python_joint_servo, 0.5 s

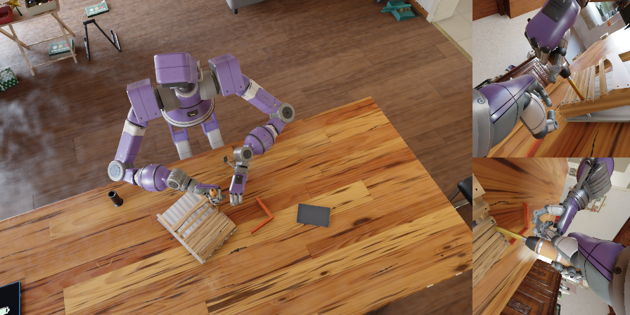R joints 60 42 -47 120 42 -36 -66, 544 -32 957, 91 16 -37, -19 98 -5, 0, tips 66 96 78, 21 32 75, 5 28 62, -11 28 52. L joints 58 45 -60 122 4 -46 51, 499 41 866, 39 -22 -89, -77 45 -45, 2, tips 18 -34 106, 18 -60 108, 7 -43 74, -10 -40 66. Torso joints 419. Base. Camera 1224 -98 2397, -52 12 -84, 34 94 -7
right.servo_j([1.042, 0.729, -0.813, 2.093, 0.737, -0.635, -1.157])
right.gripper.move(0.000)
right.move_thumb(0.066, 0.096, 0.078)
right.move_index(0.021, 0.032, 0.075)
right.move_middle(0.005, 0.028, 0.062)
right.move_ring(-0.011, 0.028, 0.052)
left.servo_j([1.017, 0.782, -1.052, 2.127, 0.073, -0.796, 0.890])
left.gripper.move(0.002)
left.move_thumb(0.018, -0.034, 0.106)
left.move_index(0.018, -0.060, 0.108)
left.move_middle(0.007, -0.043, 0.074)
left.move_ring(-0.010, -0.040, 0.066)
torso.move(0.419)
base.move(0.000, 0.000, 0.000)

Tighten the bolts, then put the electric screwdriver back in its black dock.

right.servo_j([1.044, 0.733, -0.804, 2.112, 0.731, -0.649, -1.145])
right.move_thumb(0.064, 0.095, 0.080)
right.move_index(0.021, 0.031, 0.069)
right.move_middle(0.006, 0.030, 0.059)
right.move_ring(-0.011, 0.030, 0.050)
left.servo_j([1.017, 0.782, -1.052, 2.129, 0.072, -0.796, 0.891])
left.move_index(0.018, -0.059, 0.108)
left.move_middle(0.006, -0.043, 0.074)
left.move_ring(-0.010, -0.040, 0.065)
